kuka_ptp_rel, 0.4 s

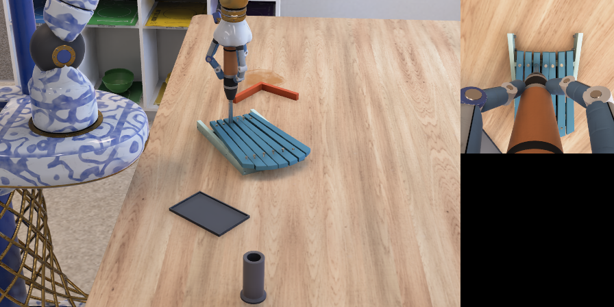R joints -30 25 7 110 1 45 35, 400 266 168, -3 6 -100, 100 0 -3, 29, tips 0 -24 145, 21 8 144, -15 14 143. Torso joints 529. Base. Camera 531 -1468 903, -7 87 -48, 100 8 0

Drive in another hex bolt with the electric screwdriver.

GRIP(14.0)
